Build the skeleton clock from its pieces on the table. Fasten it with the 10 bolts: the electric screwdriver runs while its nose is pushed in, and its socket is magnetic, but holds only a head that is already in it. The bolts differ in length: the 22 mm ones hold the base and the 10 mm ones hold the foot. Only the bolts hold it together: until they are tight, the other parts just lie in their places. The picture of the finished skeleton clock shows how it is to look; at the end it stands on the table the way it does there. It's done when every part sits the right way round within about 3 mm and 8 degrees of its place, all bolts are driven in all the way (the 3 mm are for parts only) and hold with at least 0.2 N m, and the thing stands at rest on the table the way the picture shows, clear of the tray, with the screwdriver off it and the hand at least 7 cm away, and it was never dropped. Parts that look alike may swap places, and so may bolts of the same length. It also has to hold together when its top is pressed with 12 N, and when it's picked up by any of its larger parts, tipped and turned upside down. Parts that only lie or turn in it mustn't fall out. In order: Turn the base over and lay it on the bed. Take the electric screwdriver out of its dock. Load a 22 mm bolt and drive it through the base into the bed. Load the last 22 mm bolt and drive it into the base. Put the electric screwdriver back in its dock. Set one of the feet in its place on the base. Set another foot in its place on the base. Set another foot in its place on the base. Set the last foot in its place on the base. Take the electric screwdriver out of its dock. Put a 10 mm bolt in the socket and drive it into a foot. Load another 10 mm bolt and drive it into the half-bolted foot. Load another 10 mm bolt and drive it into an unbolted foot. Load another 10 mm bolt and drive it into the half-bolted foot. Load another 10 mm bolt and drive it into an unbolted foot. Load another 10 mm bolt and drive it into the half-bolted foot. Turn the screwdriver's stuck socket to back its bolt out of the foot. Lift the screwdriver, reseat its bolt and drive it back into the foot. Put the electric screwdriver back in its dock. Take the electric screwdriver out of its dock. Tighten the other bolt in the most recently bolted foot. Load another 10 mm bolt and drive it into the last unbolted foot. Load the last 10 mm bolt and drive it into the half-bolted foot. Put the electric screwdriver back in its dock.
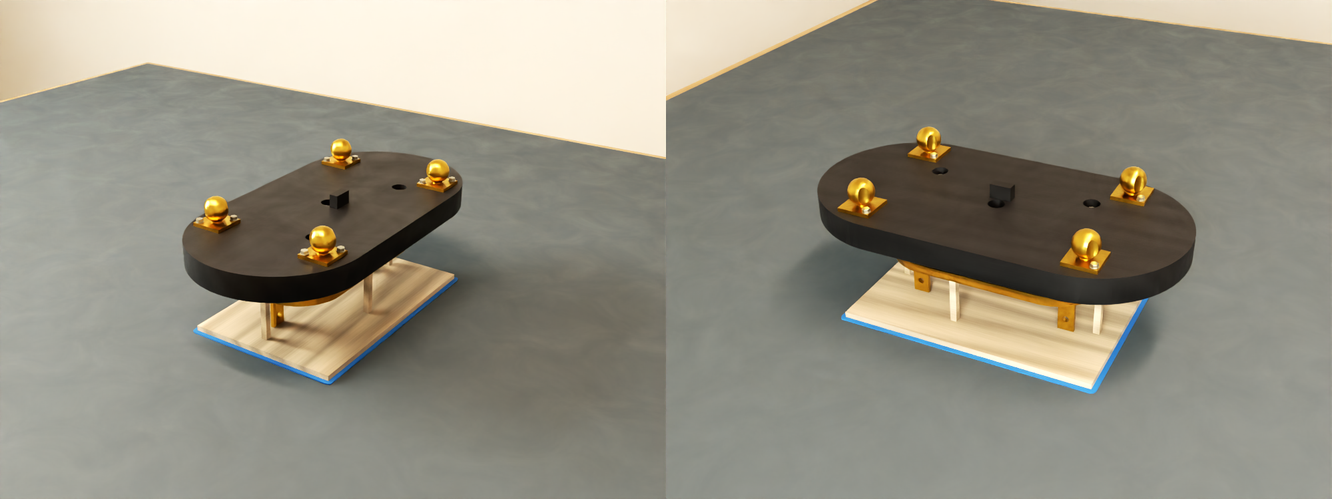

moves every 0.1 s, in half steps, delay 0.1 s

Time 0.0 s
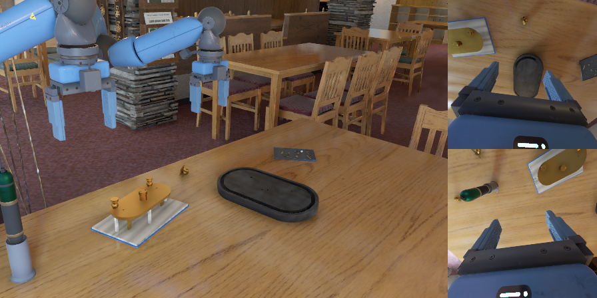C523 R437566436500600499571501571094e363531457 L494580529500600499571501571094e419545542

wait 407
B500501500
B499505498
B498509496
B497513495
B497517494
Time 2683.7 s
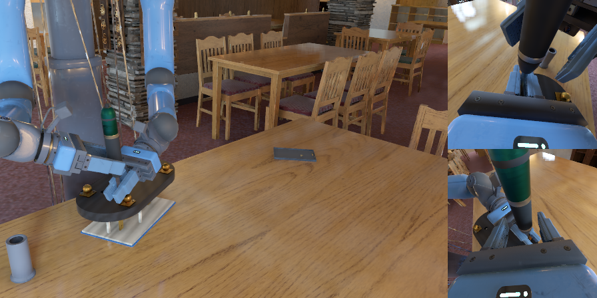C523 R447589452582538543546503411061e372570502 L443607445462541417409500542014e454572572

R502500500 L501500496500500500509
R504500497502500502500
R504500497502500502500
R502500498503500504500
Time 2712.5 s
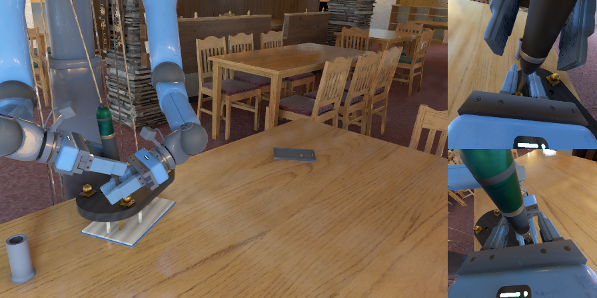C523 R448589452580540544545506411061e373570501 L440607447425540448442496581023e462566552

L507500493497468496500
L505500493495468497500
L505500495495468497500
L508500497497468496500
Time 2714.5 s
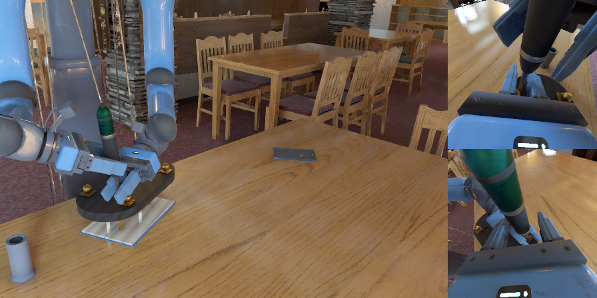C523 R448589452580541544545506411061e373570501 L443607445463540416409503542024e453573572

L509490519500500500506
L511490519
L511490519500500500509
L512488523
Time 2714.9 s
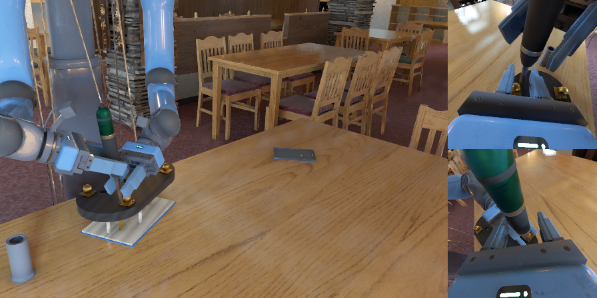C523 R448589452580540544545506411061e373570501 L445605449463540416409503542033e453573576

L512484528500500500508
L513484530
L512484528
L509490519
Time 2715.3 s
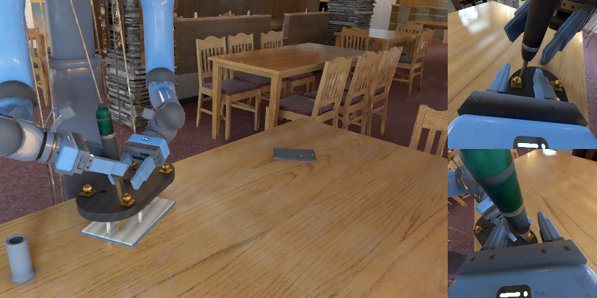C523 R448589452580540544545506411061e373570501 L448602455463540416409503542050e453574582

L503496508
hold
hold
L500500500
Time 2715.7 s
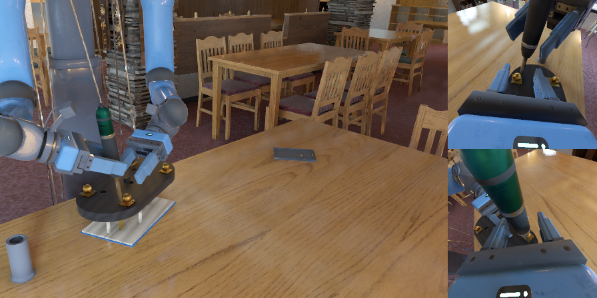C523 R448589452580541544545506411061e373570501 L449600458463540416409503542050e452574584

hold
hold
hold
hold
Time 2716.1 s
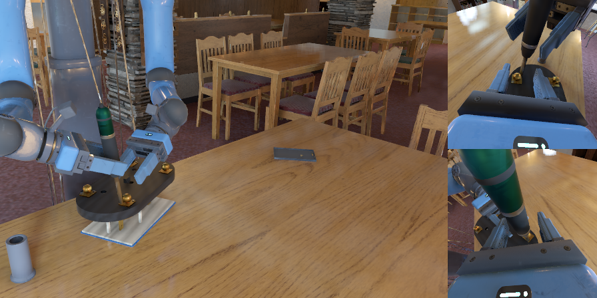C523 R448589452580541544545506411061e373570501 L449601458463540416409503542050e452574584

hold
hold
hold
hold
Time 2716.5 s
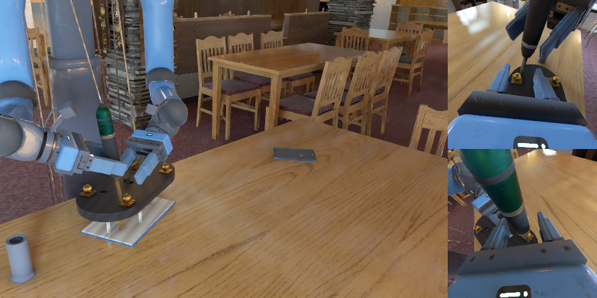C523 R448589452580541544545506411061e373570501 L449601458463540416409503542050e452574584

hold
hold
hold
hold
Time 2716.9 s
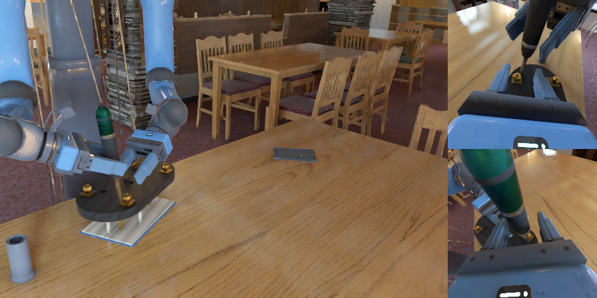C523 R448589452580541544545506411061e373570501 L449601458463540416409503542050e452574584

hold
hold
hold
hold
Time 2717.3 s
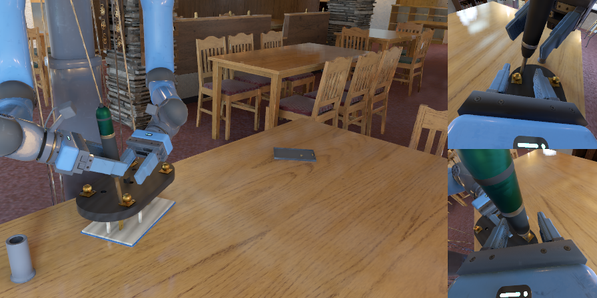C523 R448589452580541544545506411061e373570501 L449601458463540416409503542050e452574584

hold
hold
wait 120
L497502496500500500493
L492508489
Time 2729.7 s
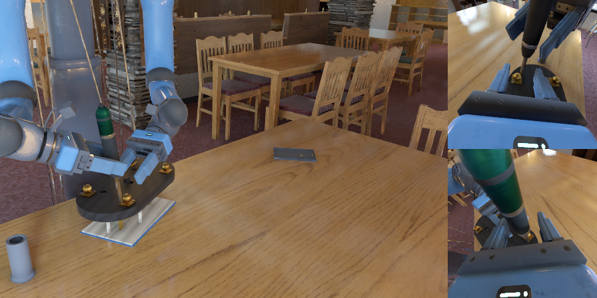C523 R448589452580541544545506411061e373570501 L449601458463540416409503542050e452574584

L487510482500502498485
L489510479
L489512479500500500481
L489512479
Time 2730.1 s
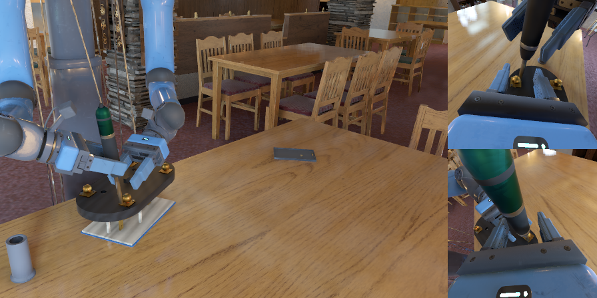C523 R448589452580541544545506411061e373570501 L447603454462540417410504543050e453574581

L491510479500500500478
L493508481
L493510483
L493510483
